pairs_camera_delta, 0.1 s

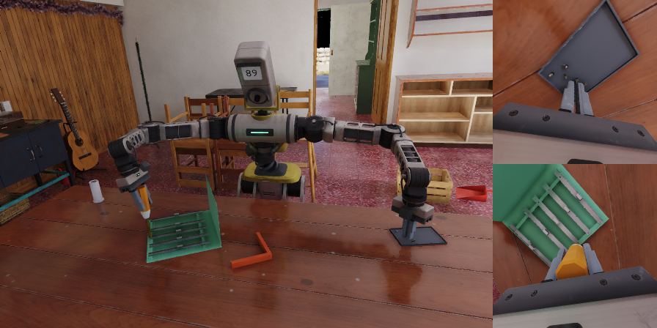R -352 138 1086, 31 91 27, -28 36 -89, 33. L 536 233 1037, 5 93 37, 55 28 -79, 5. Base. Camera 1417, -6 -93 -37

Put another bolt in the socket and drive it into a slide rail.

R: position x=+2 y=+1 z=+0 rotation rx=+0.5 ry=-0.1 rz=+0.2 grip=-10 | L: position x=+0 y=+0 z=+0 grip=+2
